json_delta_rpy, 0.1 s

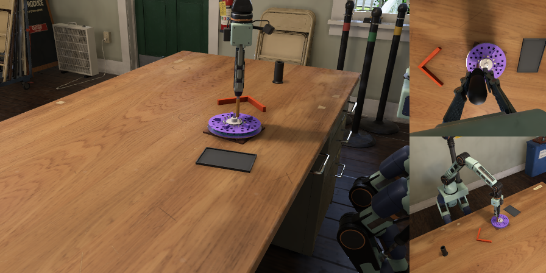R 553 228 149, 0 0 -100, -42 91 0, 32. Base. Camera 110 1312 509, 42 -81 -42, -89 -46 1

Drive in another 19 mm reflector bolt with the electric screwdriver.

{"arm": {"position": {"x": 0.0, "y": 0.1, "z": 0.8}, "grip": 0.00}}
